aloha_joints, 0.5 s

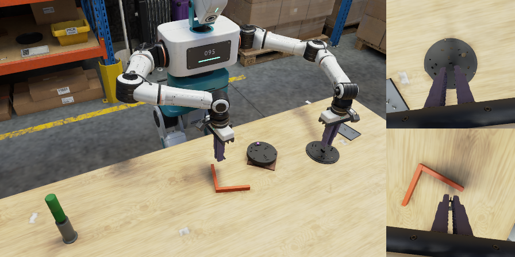R joints 100 31 -103 100 -84 78 -24, 464 -109 86, 4 3 -100, -100 -3 -4, 8. L joints 86 47 -88 71 -92 88 20, 558 356 61, 0 0 -100, -6 -100 0, 17. Torso joints 281. Base. Camera 1163 -539 927, -69 32 -65, 42 91 0
[1.504, 0.828, -1.542, 1.233, -1.608, 1.535, 0.349, 0.13, 1.751, 0.537, -1.804, 1.743, -1.464, 1.365, -0.422, 0.07, 0.281, 0.000, 0.000, 0.000]

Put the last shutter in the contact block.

[1.505, 0.828, -1.542, 1.233, -1.607, 1.537, 0.348, 0.13, 1.715, 0.313, -1.747, 1.611, -1.453, 1.402, -1.341, 0.06, 0.280, 0.000, 0.000, 0.000]
